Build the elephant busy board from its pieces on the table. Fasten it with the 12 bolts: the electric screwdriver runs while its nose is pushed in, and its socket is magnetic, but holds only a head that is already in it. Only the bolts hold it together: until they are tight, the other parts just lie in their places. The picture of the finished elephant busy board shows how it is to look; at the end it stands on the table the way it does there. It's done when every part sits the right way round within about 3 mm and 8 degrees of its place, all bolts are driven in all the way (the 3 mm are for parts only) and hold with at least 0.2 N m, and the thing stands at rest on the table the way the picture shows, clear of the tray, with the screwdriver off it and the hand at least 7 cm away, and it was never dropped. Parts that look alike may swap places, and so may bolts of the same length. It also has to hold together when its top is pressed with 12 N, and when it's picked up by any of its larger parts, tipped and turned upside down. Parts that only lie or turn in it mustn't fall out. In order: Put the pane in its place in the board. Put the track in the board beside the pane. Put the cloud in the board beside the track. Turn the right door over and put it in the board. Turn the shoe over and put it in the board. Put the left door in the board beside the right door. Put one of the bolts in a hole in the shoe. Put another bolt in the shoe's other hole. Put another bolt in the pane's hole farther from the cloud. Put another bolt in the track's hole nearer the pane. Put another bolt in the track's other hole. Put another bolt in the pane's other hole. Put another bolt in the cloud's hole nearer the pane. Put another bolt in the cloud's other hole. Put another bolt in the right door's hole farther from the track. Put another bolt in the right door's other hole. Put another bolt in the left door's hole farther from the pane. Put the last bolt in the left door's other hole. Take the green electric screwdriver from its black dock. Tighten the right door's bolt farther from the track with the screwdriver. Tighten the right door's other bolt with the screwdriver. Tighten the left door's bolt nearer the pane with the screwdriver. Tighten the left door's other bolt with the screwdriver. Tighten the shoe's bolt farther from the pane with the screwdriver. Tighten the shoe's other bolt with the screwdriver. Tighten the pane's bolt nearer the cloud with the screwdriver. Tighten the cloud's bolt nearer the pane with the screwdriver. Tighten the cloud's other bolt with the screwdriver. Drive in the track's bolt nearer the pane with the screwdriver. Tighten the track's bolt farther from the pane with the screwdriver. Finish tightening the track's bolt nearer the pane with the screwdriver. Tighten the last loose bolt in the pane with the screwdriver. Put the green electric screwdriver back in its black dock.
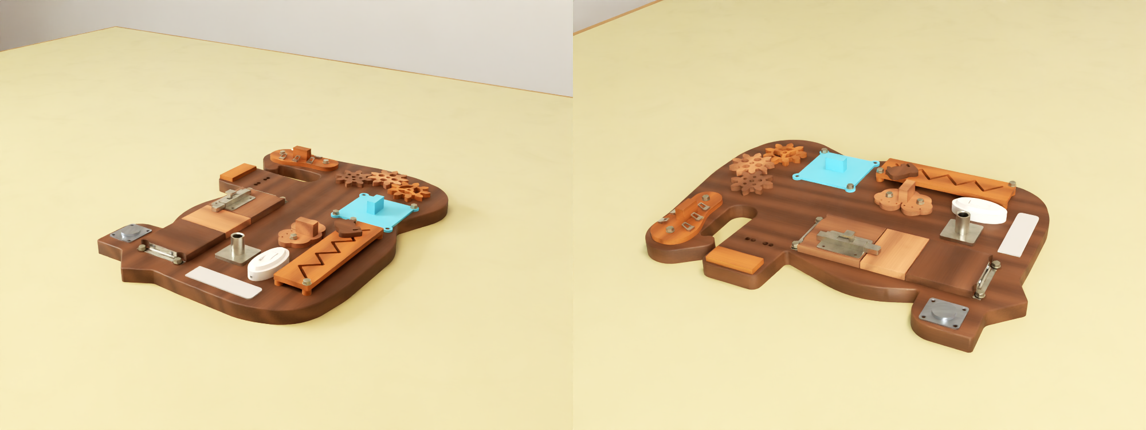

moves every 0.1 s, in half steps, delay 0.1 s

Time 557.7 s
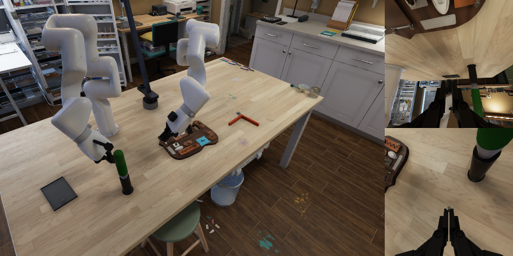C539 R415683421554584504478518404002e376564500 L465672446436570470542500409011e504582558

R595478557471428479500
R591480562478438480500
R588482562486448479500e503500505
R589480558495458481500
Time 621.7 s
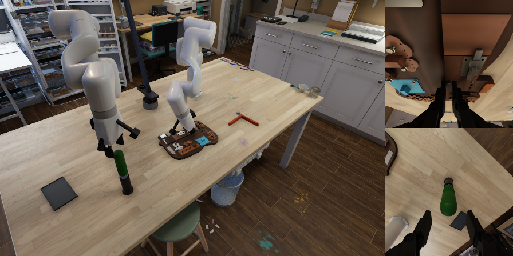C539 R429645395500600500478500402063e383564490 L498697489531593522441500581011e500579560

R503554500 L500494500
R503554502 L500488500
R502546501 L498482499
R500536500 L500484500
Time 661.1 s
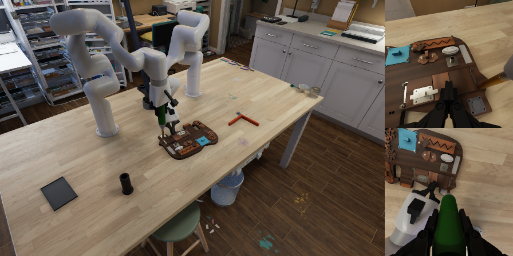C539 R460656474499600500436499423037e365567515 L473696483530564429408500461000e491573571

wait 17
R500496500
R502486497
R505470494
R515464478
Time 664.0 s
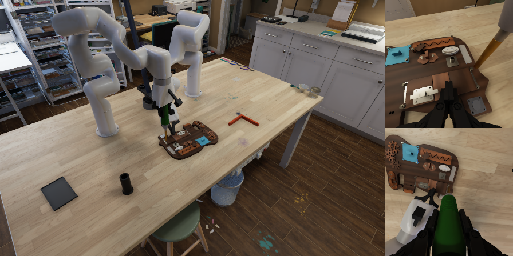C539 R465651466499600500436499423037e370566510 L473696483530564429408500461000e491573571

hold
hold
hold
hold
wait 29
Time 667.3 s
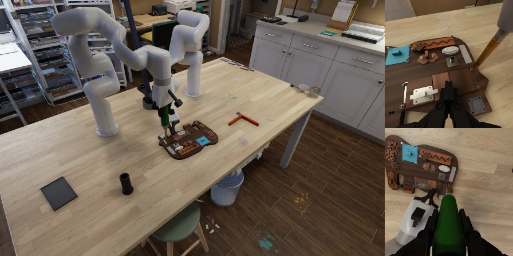C539 R465651466499600500436499423037e370566510 L473696483530564429408500461000e491573571

hold
hold
hold
hold
hold
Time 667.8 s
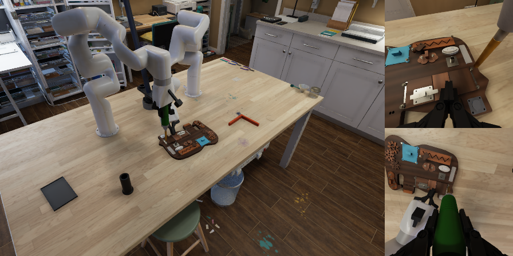C539 R465651466499600500436499423037e370566510 L473696483530564429408500461000e491573571

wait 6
R501508498
R502526497498500499500
R500536497
R500522500
hold
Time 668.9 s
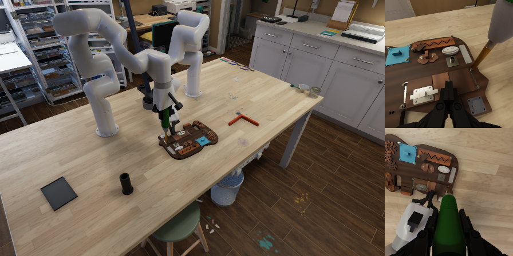C539 R465656465500600499436499423037e372565509 L473696483530564429408500461000e491573571

hold
hold
R498500499
hold
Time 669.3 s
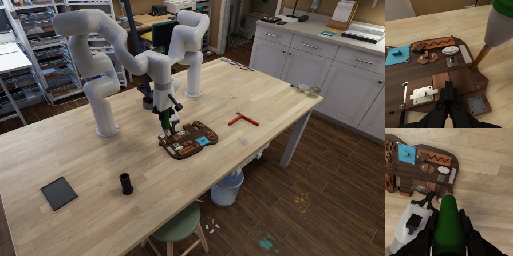C539 R465656465500600499436499423037e372565509 L473696483530564429408500461000e491573571

R500500500
R500500503
R501500506
hold
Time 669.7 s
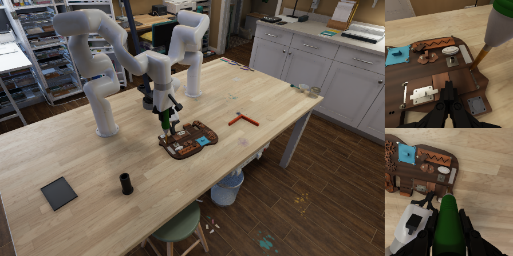C539 R465656465500600498436499423037e372565509 L473696483530564429408500461000e491573571

hold
hold
hold
hold
hold
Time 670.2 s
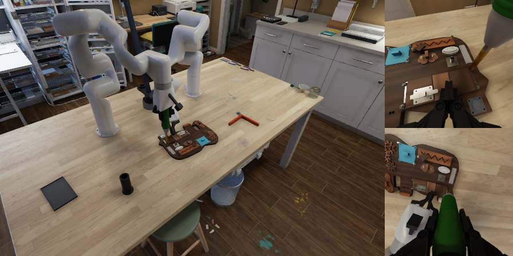C539 R465656466500600498436499423037e371565510 L473696483530564429408500461000e491573571

R499502502
R499506502
R500508500
hold
R500504500
R499506502
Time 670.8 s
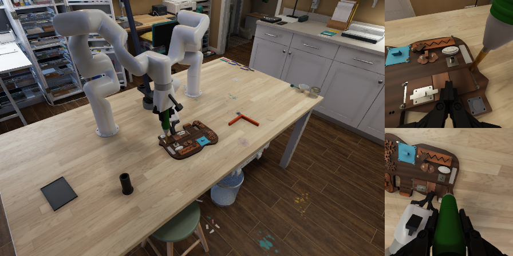C539 R466657466500600499436499423037e372565509 L473696483530564429408500461000e491573571

R499506502
R499506502
hold
R500508500
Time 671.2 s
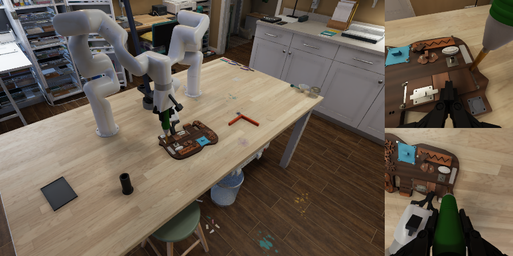C539 R465657466500600498436499423037e372565509 L473696483530564429408500461000e491573571

hold
hold
hold
hold
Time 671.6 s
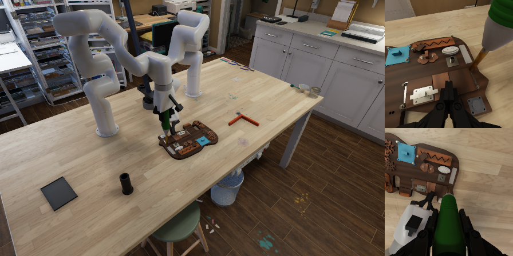C539 R466657466500600499436499423037e372565509 L473696483530564429408500461000e491573571

R499508502
hold
hold
hold
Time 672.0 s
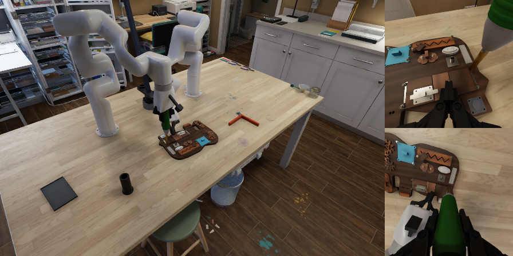C539 R466657466500600498436499423037e372565509 L473696483530564429408500461000e491573571

hold
hold
R500508500
hold
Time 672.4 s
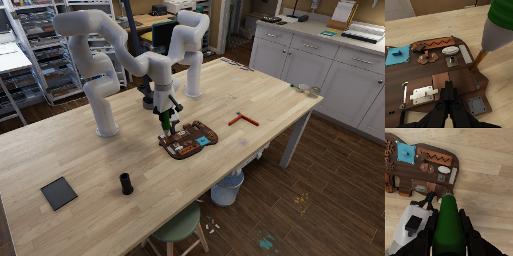C539 R466658466500600498436499423037e372565509 L473696483530564429408500461000e491573571

hold
hold
hold
R499508502
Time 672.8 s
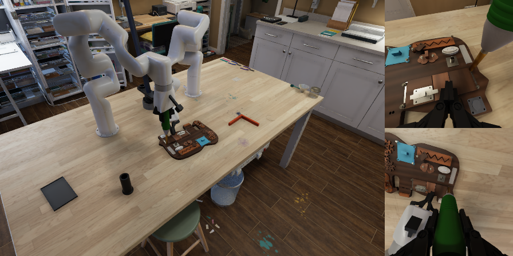C539 R466658466500600499436499423037e372565509 L473696483530564429408500461000e491573571

hold
hold
hold
hold
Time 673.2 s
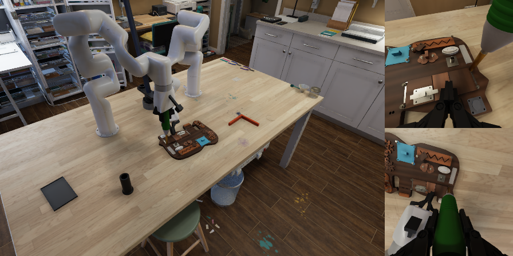C539 R466658466500600498436499423037e372565509 L473696483530564429408500461000e491573571

hold
R499508502
hold
hold
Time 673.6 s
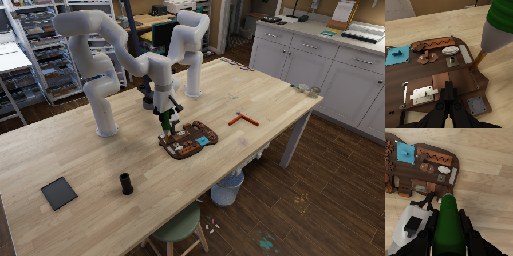C539 R466658466500600498436499423037e372565509 L473696483530564429408500461000e491573571

hold
hold
R500508500
hold
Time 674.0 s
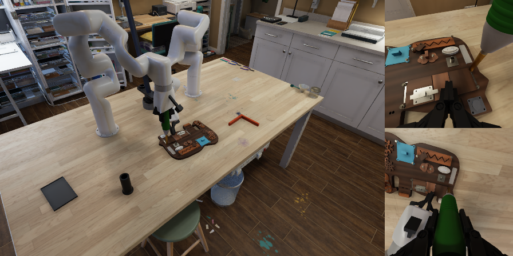C539 R466658466500600499436499423037e372565509 L473696483530564429408500461000e491573571

hold
hold
hold
hold
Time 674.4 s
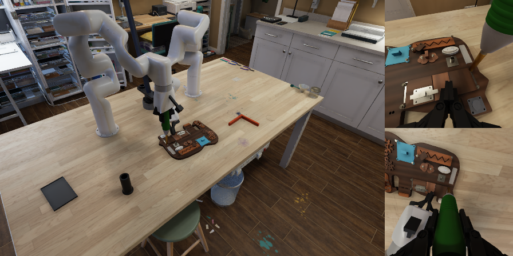C539 R466658466500600499436499423037e372565509 L473696483530564429408500461000e491573571

hold
R499508502
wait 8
Re491496475
R499506502
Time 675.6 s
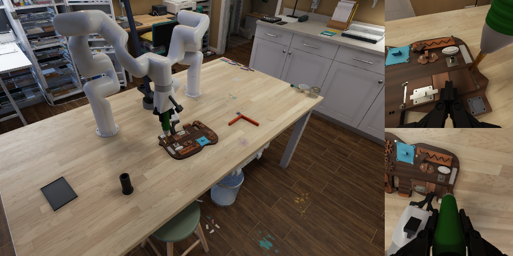C539 R466658466500600498436498423037e372565507 L473696483530564429408500461000e491573571

R498502499
R499492502
R499486502
R499484502
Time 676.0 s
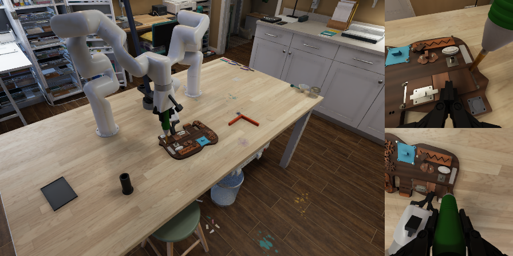C539 R465657466501600498436499423037e370565506 L473696483530564429408500461000e491573571

R500484500
hold
hold
hold
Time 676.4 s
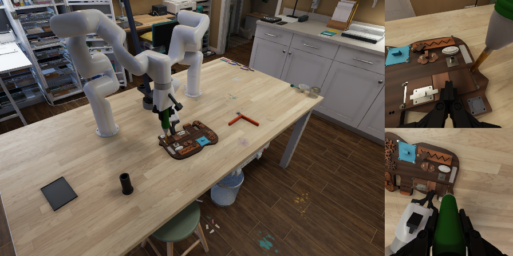C539 R465656466500600499436499423037e370565506 L473696483530564429408500461000e491573571

R503494500
hold
hold
hold
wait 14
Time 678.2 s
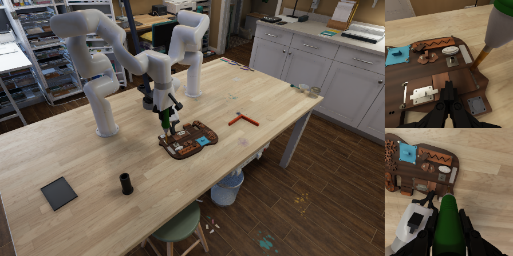C539 R465656466500600499436499423037e370565506 L473696483530564429408500461000e491573571

hold
hold
hold
hold
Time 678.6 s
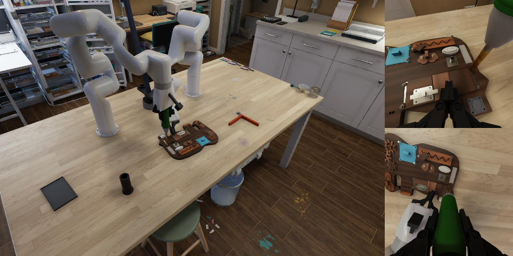C539 R465656466500600499436499423037e370565506 L473696483530564429408500461000e491573571

hold
hold
hold
hold
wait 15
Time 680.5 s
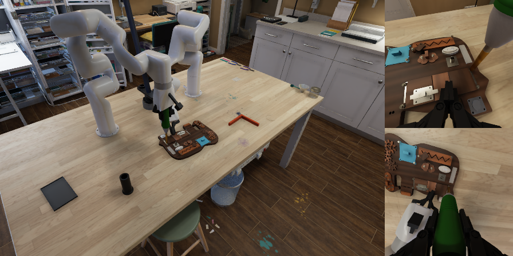C539 R465656466500600499436499423037e370565506 L473696483530564429408500461000e491573571

hold
hold
hold
hold
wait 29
